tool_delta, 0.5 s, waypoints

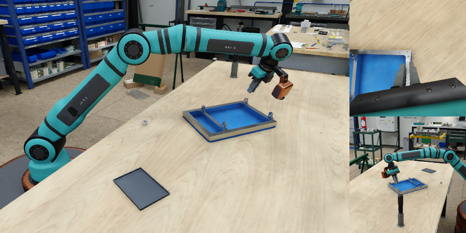R 342 416 1116, -26 90 34, 80 1 60, 10. Base. Camera 518, 0 44 90, 100 0 0

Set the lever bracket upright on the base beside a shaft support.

R500501500500500500500 B492489500
